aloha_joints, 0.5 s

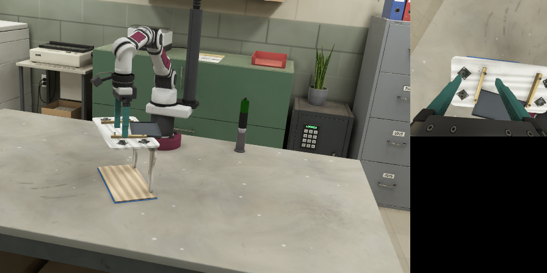R joints -1 46 51 -31 99 -155, 518 7 225, -1 -1 -100, -81 -59 1, 80. Camera 1778 473 669, -94 -15 -32, -19 98 9
[-0.015, 0.808, 0.898, -0.534, 1.733, -2.714, 1.00]

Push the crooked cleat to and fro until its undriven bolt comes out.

[-0.021, 0.935, 0.684, -0.587, 1.849, -2.762, 1.00]
